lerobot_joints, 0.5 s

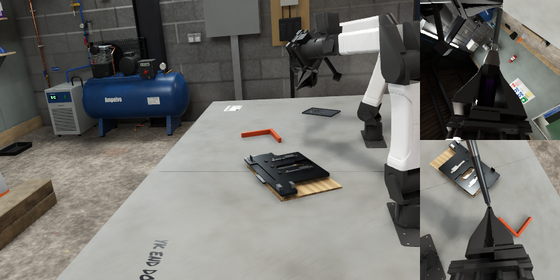R joints -21 -17 114 69 46 85, 327 -240 223, 40 59 -70, 91 -28 30, 2. L joints 61 3 94 2 106 35, 328 -145 323, 69 -70 -15, 55 65 -53, 30. Camera 276 1222 540, 25 -91 -32, -97 -23 -10
{"right_j1.pos": -20.7, "right_j2.pos": -17.0, "right_j3.pos": 114.5, "right_j4.pos": 68.8, "right_j5.pos": 45.9, "right_j6.pos": 84.9, "right_grip.pos": 2, "left_j1.pos": 61.4, "left_j2.pos": 2.7, "left_j3.pos": 94.4, "left_j4.pos": 2.1, "left_j5.pos": 105.7, "left_j6.pos": 34.8, "left_grip.pos": 40}

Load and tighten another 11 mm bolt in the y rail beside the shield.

{"right_j1.pos": -20.6, "right_j2.pos": -17.0, "right_j3.pos": 114.4, "right_j4.pos": 68.8, "right_j5.pos": 44.5, "right_j6.pos": 84.9, "right_grip.pos": 0, "left_j1.pos": 61.4, "left_j2.pos": 2.7, "left_j3.pos": 94.4, "left_j4.pos": 2.1, "left_j5.pos": 105.7, "left_j6.pos": 34.8, "left_grip.pos": 26}
